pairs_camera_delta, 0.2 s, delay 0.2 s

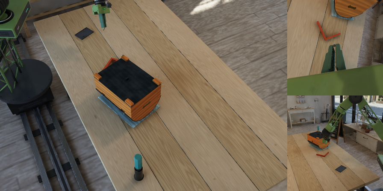R -240 -409 1820, 13 97 23, -50 26 -83, 6. Base. Camera 1368, -1 -63 -77

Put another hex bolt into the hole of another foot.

position x=+25 y=+22 z=-35 rotation rx=+2.1 ry=+14.6 rz=+1.9 grip=-6
